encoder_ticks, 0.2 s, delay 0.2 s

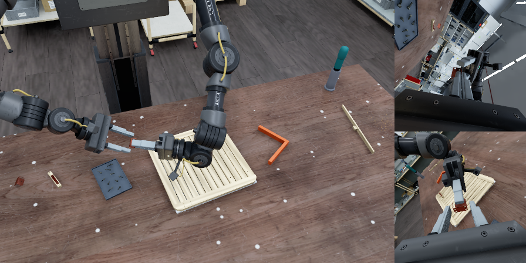R joints 62 42 -102 107 -12 -3 -99, 463 -55 188, 17 83 -54, 85 -40 -34, 43. L joints 54 7 -90 37 -48 77 -61, 474 -32 185, -39 -92 9, 35 -5 94, 0. Torso joints 865. Base. Camera 1188 -60 1007, -64 21 -74, 30 95 1
2750,2521,886,3270,1916,2016,919,43,2661,2128,1029,2473,1500,2927,1360,0,865,0,0,2048

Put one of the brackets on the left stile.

2796,2595,867,3332,1893,2028,937,43,2667,2222,1075,2628,1465,2760,1279,0,865,0,0,2048
